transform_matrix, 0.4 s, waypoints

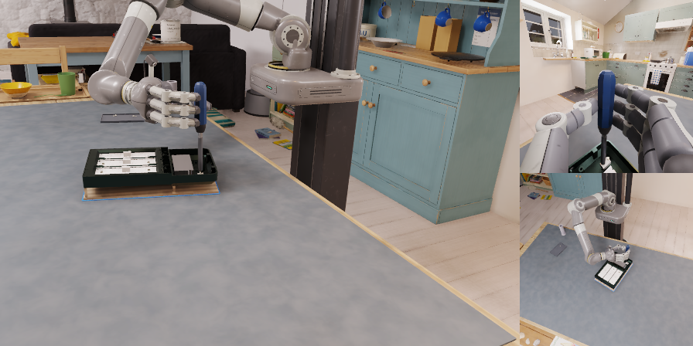R 473 334 201, -61 79 -3, 79 61 0, 21, tips 0 -24 176, 30 20 178, 0 20 178, -30 20 177. Base. Camera 809 1403 490, -40 -84 -37, -91 41 5
matrix: -0.014 0.793 -0.609 0.473 0.026 0.609 0.793 0.334 1.000 -0.005 -0.030 0.201; gripper: 0.021; thumb: 0.000 -0.024 0.176; index: 0.030 0.020 0.178; middle: 0.000 0.020 0.178; ring: -0.030 0.020 0.177
base: 0.000 0.000 0.000

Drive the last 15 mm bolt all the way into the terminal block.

matrix: -0.015 0.793 -0.609 0.472 0.026 0.609 0.793 0.333 1.000 -0.004 -0.030 0.198; gripper: 0.006; thumb: 0.000 -0.005 0.168; index: 0.030 0.010 0.175; middle: 0.000 0.007 0.173; ring: -0.030 0.009 0.173
